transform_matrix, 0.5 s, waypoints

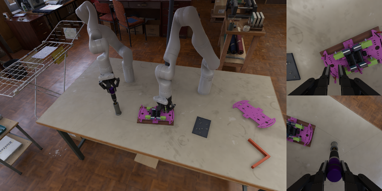R 461 -262 1006, 0 0 -100, 50 -86 0, 32. L 437 99 883, -3 3 -100, -24 -97 -2, 20. Camera 1136 250 1712, -66 -28 -69, -32 94 -8
right matrix: 0.865 0.502 0.002 0.461 0.502 -0.865 0.000 -0.262 0.002 0.001 -1.000 1.006; gripper: 0.032
left matrix: 0.971 -0.237 -0.027 0.437 -0.236 -0.971 0.026 0.099 -0.032 -0.019 -0.999 0.883; gripper: 0.020

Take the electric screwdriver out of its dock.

right matrix: 0.865 0.502 0.004 0.461 0.502 -0.865 0.000 -0.262 0.003 0.002 -1.000 1.089; gripper: 0.015
left matrix: 0.914 0.404 -0.033 0.446 0.405 -0.914 0.029 0.177 -0.018 -0.040 -0.999 0.885; gripper: 0.016
